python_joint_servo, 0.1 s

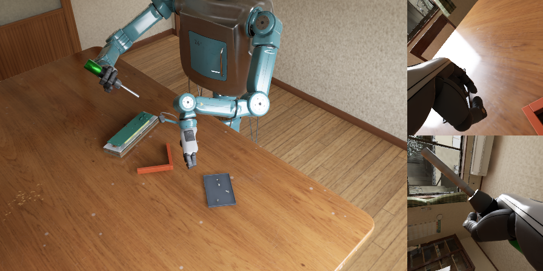R joints 62 28 -52 84 -11 12 28, 681 -36 308, 86 46 -21, -16 65 75, 0, tips 35 64 103, 20 38 67, 5 37 67. L joints 46 19 -37 90 -4 -104 80, 582 249 51, 5 0 -100, -58 -81 -3, 2, tips 18 -34 106, 18 -59 108, 6 -43 74. Torso joints 255. Base. Camera 1345 928 1044, -60 -48 -64, -62 79 -1
right.servo_j([1.089, 0.493, -0.904, 1.462, -0.189, 0.204, 0.480])
right.gripper.move(0.000)
right.move_thumb(0.035, 0.064, 0.103)
right.move_index(0.020, 0.038, 0.067)
right.move_middle(0.005, 0.037, 0.067)
left.servo_j([0.805, 0.325, -0.637, 1.577, -0.071, -1.810, 1.403])
left.gripper.move(0.002)
left.move_thumb(0.018, -0.034, 0.106)
left.move_index(0.018, -0.059, 0.108)
left.move_middle(0.006, -0.043, 0.074)
torso.move(0.255)
base.move(0.000, 0.000, 0.000)

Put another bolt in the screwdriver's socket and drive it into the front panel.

right.servo_j([1.092, 0.498, -0.908, 1.467, -0.189, 0.198, 0.483])
right.move_thumb(0.034, 0.065, 0.102)
right.move_index(0.021, 0.047, 0.057)
right.move_middle(0.006, 0.045, 0.059)
left.servo_j([0.811, 0.332, -0.561, 1.481, -0.121, -1.825, 1.537])
left.move_thumb(0.018, -0.035, 0.106)
left.move_index(0.018, -0.060, 0.108)
